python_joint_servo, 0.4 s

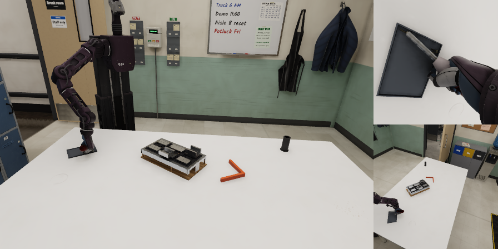R joints 53 59 -103 76 56 -45 -17, 379 -435 21, -24 -69 -68, 50 51 -70, 0, tips 30 53 87, 16 29 60, 5 28 60, -7 25 56, -18 24 54. Torso joints 774. Base. Camera 1539 -703 671, -68 61 -41, 66 75 2
arm.servo_j([0.931, 1.025, -1.805, 1.320, 0.976, -0.787, -0.289])
arm.gripper.move(0.000)
arm.move_thumb(0.030, 0.053, 0.087)
arm.move_index(0.016, 0.029, 0.060)
arm.move_middle(0.005, 0.028, 0.060)
arm.move_ring(-0.007, 0.025, 0.056)
arm.move_little(-0.018, 0.024, 0.054)
torso.move(0.774)
base.move(0.000, 0.000, 0.000)

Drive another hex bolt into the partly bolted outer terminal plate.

arm.servo_j([0.948, 0.983, -1.822, 1.291, 1.019, -0.755, -0.487])
arm.move_thumb(0.029, 0.055, 0.085)
arm.move_index(0.017, 0.039, 0.047)
arm.move_middle(0.005, 0.038, 0.050)
arm.move_ring(-0.009, 0.035, 0.045)
arm.move_little(-0.018, 0.035, 0.038)
